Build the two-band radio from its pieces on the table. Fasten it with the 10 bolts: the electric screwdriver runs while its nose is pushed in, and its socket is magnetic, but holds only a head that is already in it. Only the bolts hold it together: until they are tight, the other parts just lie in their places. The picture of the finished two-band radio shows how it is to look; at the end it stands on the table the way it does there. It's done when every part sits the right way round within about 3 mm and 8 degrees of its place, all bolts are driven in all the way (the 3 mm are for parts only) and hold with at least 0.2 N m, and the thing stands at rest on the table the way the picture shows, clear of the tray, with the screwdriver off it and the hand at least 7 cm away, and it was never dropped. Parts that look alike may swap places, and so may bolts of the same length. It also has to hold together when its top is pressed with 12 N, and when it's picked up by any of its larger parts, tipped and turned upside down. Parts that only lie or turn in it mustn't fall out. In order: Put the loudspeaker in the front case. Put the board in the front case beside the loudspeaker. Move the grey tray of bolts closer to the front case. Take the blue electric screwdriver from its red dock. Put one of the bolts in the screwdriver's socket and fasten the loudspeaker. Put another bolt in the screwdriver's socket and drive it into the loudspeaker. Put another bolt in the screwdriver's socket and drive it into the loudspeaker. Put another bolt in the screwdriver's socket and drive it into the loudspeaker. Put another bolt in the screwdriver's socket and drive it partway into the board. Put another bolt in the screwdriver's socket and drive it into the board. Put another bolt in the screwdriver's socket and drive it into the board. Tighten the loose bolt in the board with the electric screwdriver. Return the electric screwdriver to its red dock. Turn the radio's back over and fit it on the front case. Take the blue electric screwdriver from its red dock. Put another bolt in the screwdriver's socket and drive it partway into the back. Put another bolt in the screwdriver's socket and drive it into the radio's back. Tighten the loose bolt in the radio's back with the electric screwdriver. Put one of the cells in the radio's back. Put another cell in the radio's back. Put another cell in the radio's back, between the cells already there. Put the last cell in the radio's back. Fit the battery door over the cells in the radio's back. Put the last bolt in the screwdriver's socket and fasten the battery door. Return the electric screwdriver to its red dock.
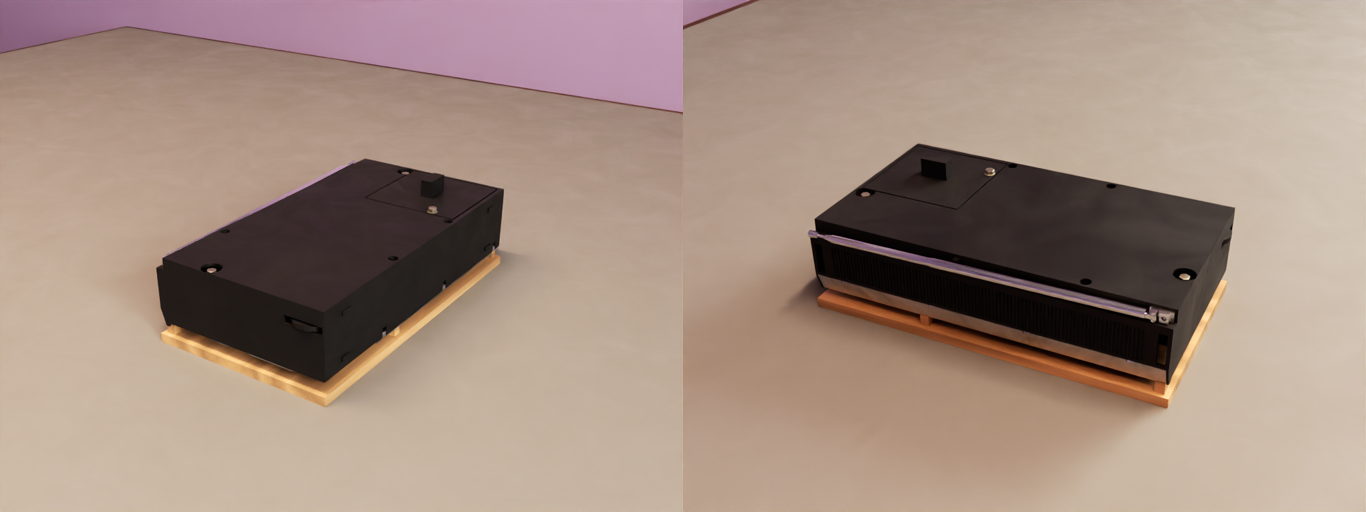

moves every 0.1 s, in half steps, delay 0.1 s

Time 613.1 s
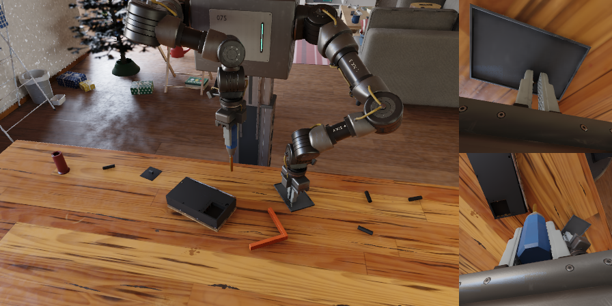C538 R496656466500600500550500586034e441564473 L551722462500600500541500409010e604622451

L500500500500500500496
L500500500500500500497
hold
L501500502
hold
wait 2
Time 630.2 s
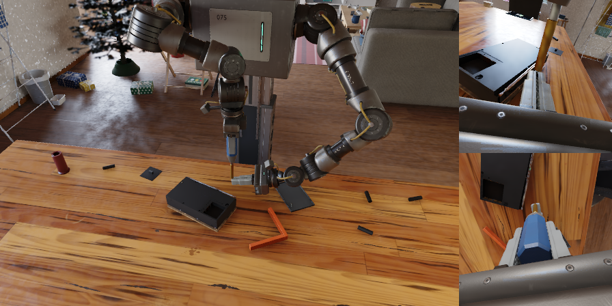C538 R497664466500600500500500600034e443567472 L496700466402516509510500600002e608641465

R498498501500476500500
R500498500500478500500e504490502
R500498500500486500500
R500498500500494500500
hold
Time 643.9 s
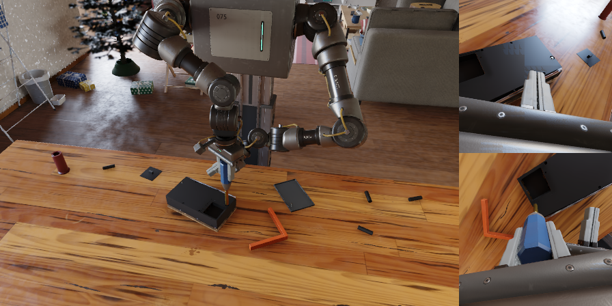C538 R492675444500600500432500574034e447572472 L475696471418550471467500594001e591649465

R498500501
hold
hold
R501498502
hold
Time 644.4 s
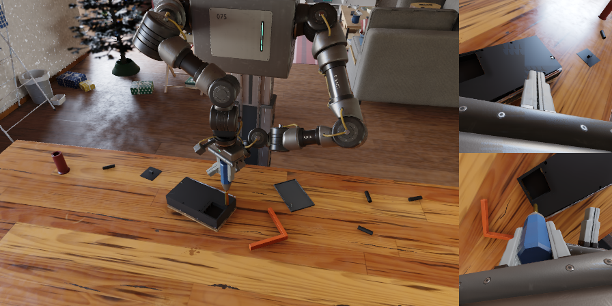C538 R492675444501600500432500574034e447572471 L475696471418550471467500594001e591649465

hold
hold
R498500501
R499500498
hold
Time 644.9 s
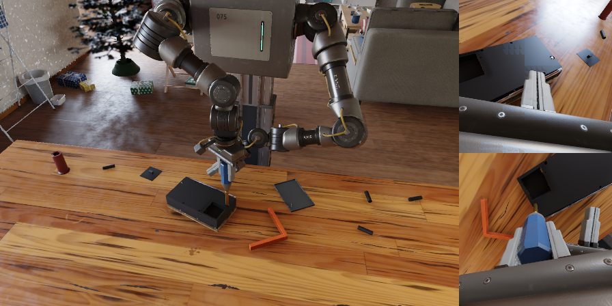C538 R492675444500600500432500574034e447572471 L475696471418550471467500594001e591649465

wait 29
R500498500
R500496500
R498496501
hold
R502498499
hold
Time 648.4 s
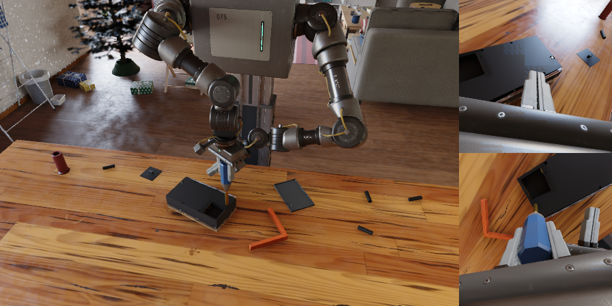C538 R492675444501600500432500574034e447572471 L475696471418550471467500594001e591649465

R503500500
hold
R500498503
R498498501
hold
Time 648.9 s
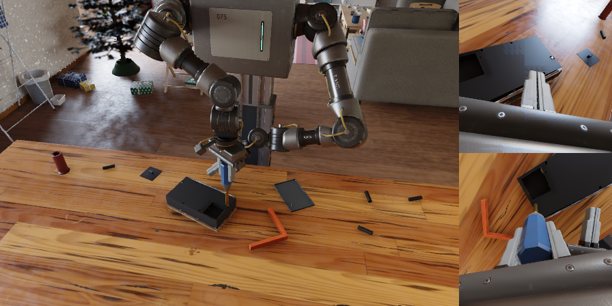C538 R492675444500600500432500574034e448572471 L475696471418550471467500594001e591649465

R499500498
R500500500
R501502502
hold
hold
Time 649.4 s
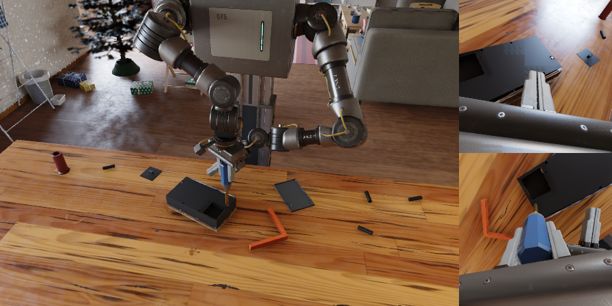C538 R492675444500600500432500574034e447572471 L475696471418550471467500594001e591649465

hold
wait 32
R500506500
R500510500e496516498
R498512501
R498510501
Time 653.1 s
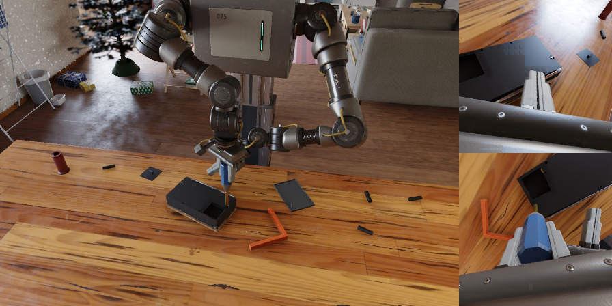C538 R492676444500600500432500574034e447573471 L475696471418550471467500594001e591649465

hold
hold
hold
hold
R498508501
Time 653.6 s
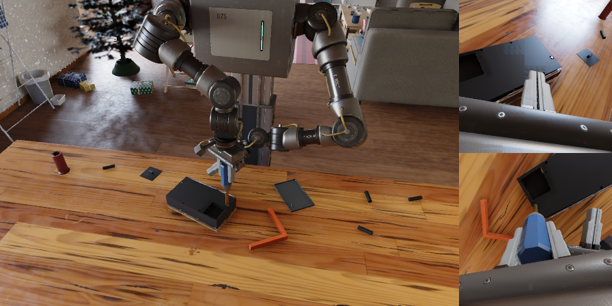C538 R492676444500600500432500574034e447574471 L475696471418550471467500594001e591649465

hold
hold
hold
R500508500
hold
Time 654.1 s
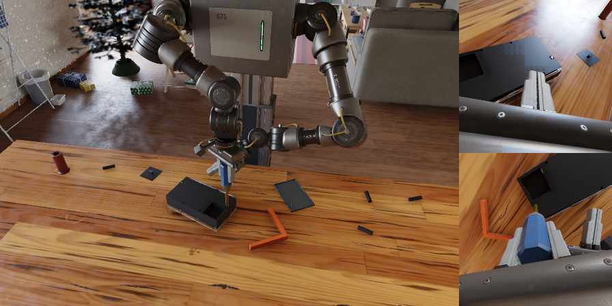C538 R492676444500600500432500574034e447574471 L475696471418550471467500594001e591648465

hold
R500508500
hold
hold
hold
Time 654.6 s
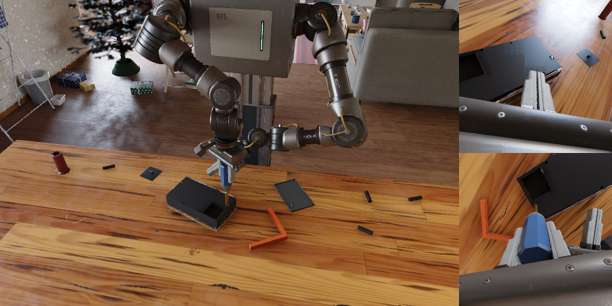C538 R492677444500600500432500574034e447575471 L475696471418550471467500594001e591648465

R498508501
hold
hold
R500508500
hold
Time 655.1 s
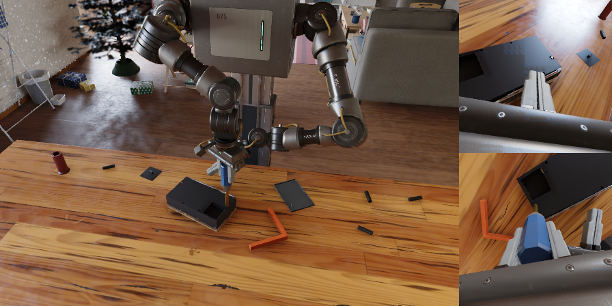C538 R492677444500600500432500574034e447575471 L475696471418550471467500594001e591648465

hold
R500508500
hold
L493502497
L483508493
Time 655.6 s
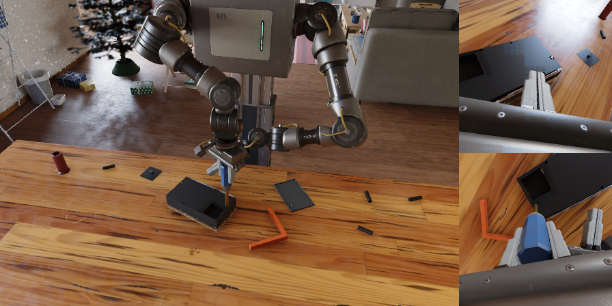C538 R492677444500600500432500574034e447575471 L475696471418550471467500594001e591648465

R498508501 L471516487e467506489
L461524484
L455526483
R500508500 L458526483
L469522488
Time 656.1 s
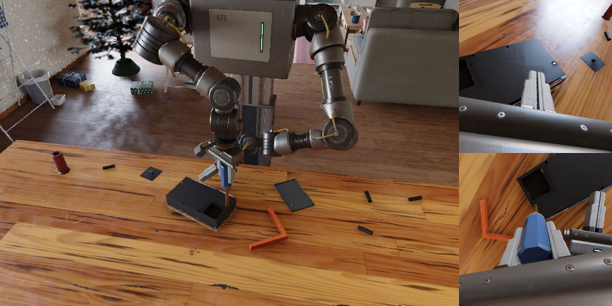C538 R492677444500600500432500574034e447575471 L466701468418550471467500594001e583650464

L480518492
R500508500 L491514494
L496512498
L499512498
L500512500
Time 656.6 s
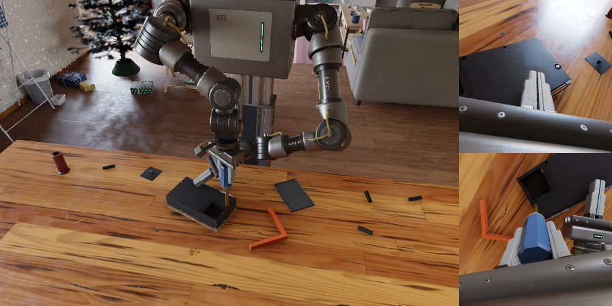C538 R492677444500600500432500574034e447575471 L462705466418550471467500594001e578652465

R500508500 L500510500
L500508500
R498508501 L500508500
hold
hold
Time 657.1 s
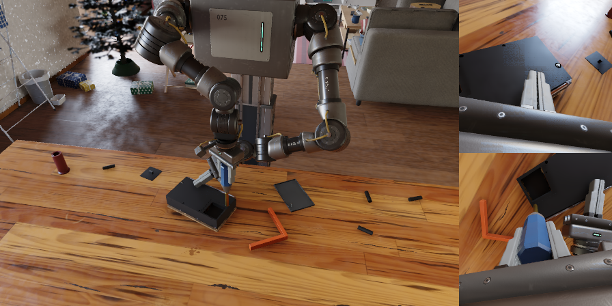C538 R492677444500600500432500574034e447576471 L462706466418549471467500594001e578652465

R500508500
hold
hold
hold
hold
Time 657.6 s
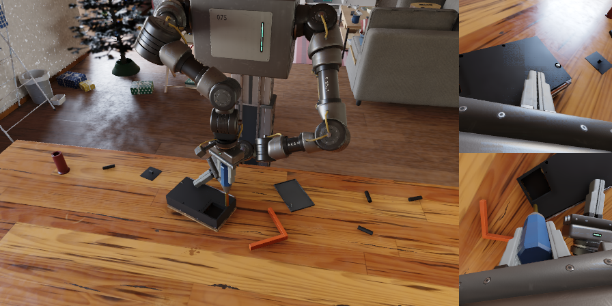C538 R492677444500600500432500574034e447576471 L462706466418549471467500594001e578652466

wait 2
R500502500
R500494500
R498484501
R498476501
R499464498
R499460498
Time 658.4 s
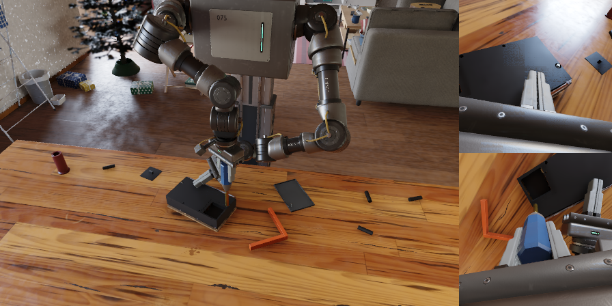C538 R492675444500600500432500573034e446574471 L462706466418549471467500594001e578652466

R500472500
L503508500
hold
R499498498
hold
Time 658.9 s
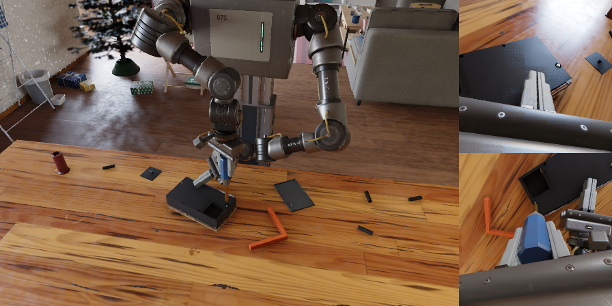C538 R492670444500600500432500574034e446570472 L462706466418549471467500594001e578652466

hold
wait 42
R498486501 L507498503
R496472501 L514486502
R480452500 L528462502
R458442501 L543442501
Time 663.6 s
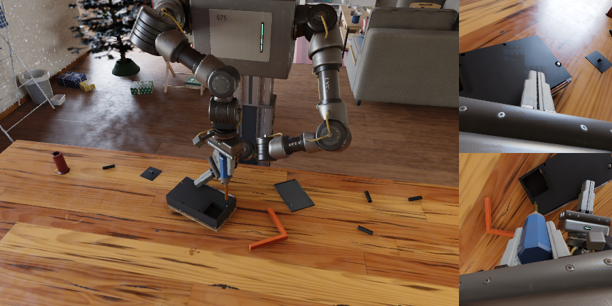C538 R492668444500600500432500574034e445569472 L463705466418550471467500594001e579652465

R425454502 L558450485
R399476504 L564470466
R385492515 L553490461
R385496529 L535498470
R401498555e402484532 L515500487
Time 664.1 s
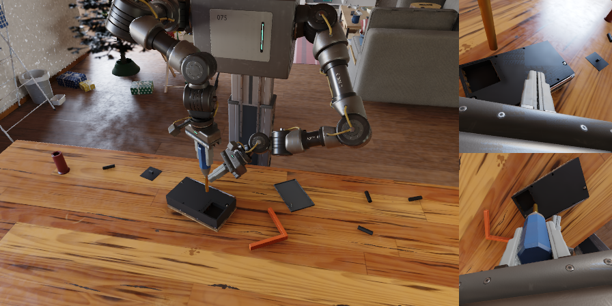C538 R470659446501600500432500574034e421561477 L477695461418550471467500594001e594643461

R419500576 L506500495
R439502594
R455504597
R467516584e454504521
R476528562
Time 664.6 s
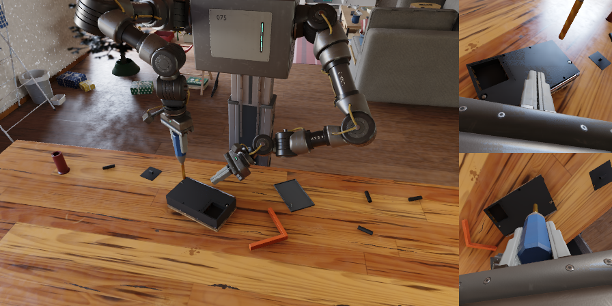C538 R454660464501600500432501574034e405559484 L479695459418550471467500594001e595643461

R485540538
R491546521
R497544510
R498534504
R500520500
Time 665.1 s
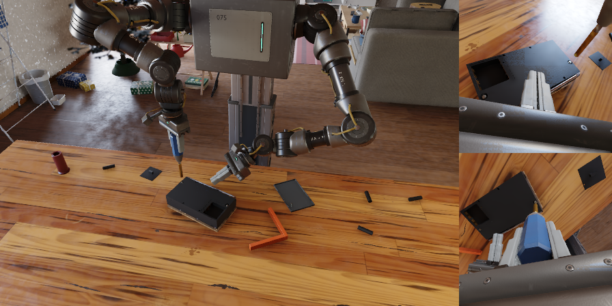C538 R450670473500600500432500574034e400566484 L479696459418550471467500594001e595643461

hold
hold
hold
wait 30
R500500500
R499508498
